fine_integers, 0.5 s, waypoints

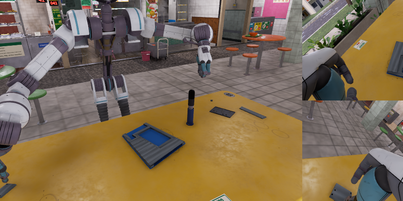R 680 -667 839, 1 3 -100, -70 -71 -2, 20, tips 21 30 153, 23 86 155, 9 55 93. L 644 360 1089, 0 1 -100, -94 34 1, 2, tips 24 -42 134, 26 -75 136, 9 -54 92. Base. Camera 1529 -368 1458, -83 38 -42, 43 90 -3
67968,-66653,83938,-28803,11847,45,1977,2129,3022,15342,2252,8612,15461,883,5467,9318,64426,35978,108920,-18026,25700,159,222,2414,-4199,13351,2647,-7505,13573,865,-5418,9244,0,0,0

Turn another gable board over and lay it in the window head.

67959,-66641,83597,-28860,11841,-8,1973,2126,3061,15371,2265,8571,15526,880,5475,9336,64382,36003,108949,-18056,25694,163,295,2389,-4126,13364,2643,-7429,13480,863,-5423,9248,-8,-6,0
